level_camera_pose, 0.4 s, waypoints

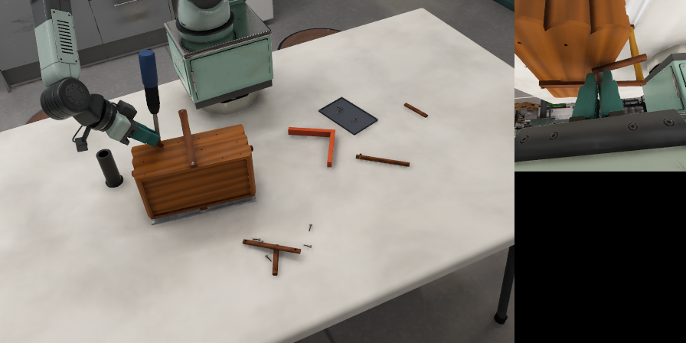R -304 732 867, 56 77 31, -53 4 85, 10. Camera 920, -5 70 71, 100 8 0
R424683467556577531447504585010

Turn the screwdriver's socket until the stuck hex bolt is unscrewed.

R425683466545577546425505566000
